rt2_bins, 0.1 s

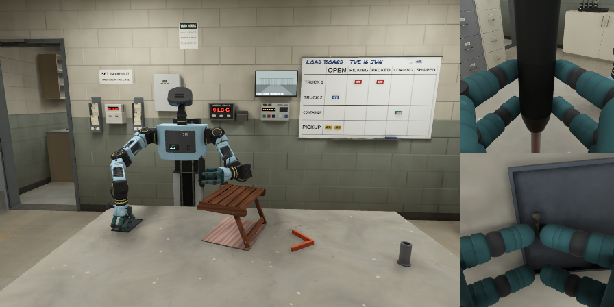R 587 -184 8, 0 0 -100, -98 20 0, 3, tips 19 -10 109, 19 10 109, -19 10 109, -19 -10 109. L 656 230 304, 52 -85 0, -85 -52 -1, 21, tips 19 19 130, 19 -19 130, -19 -19 130, -19 19 130. Base. Camera 1825 425 625, -98 -6 -18, -6 100 0

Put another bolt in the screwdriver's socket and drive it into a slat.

0 128 128 128 128 128 128 248 128 128 128 128 128 128 128 128 128 128 128 128 128 128 128 128 128 128 240 128 128 128 128 128 128 128 128 128 128 128 128 128 128 128
